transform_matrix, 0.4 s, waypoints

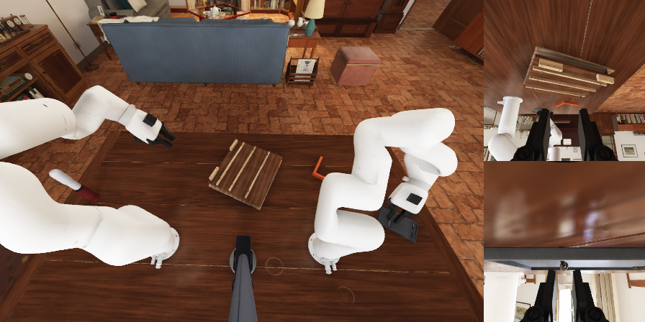R 186 -656 35, -64 43 -64, -56 -83 0, 17. L 414 328 250, 0 -64 -77, 100 0 0, 30. Camera -87 2 799, 59 2 -81, 3 -100 0
right matrix: 0.536 -0.556 -0.636 0.186 -0.358 -0.831 0.426 -0.656 -0.765 -0.001 -0.644 0.035; gripper: 0.017
left matrix: -0.002 1.000 -0.003 0.414 0.767 0.000 -0.642 0.328 -0.642 -0.003 -0.767 0.250; gripper: 0.030

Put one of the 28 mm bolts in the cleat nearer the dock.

right matrix: 0.536 -0.556 -0.636 0.186 -0.357 -0.831 0.425 -0.655 -0.765 -0.001 -0.644 0.030
left matrix: -0.002 1.000 -0.003 0.414 0.767 0.000 -0.641 0.328 -0.641 -0.003 -0.767 0.250
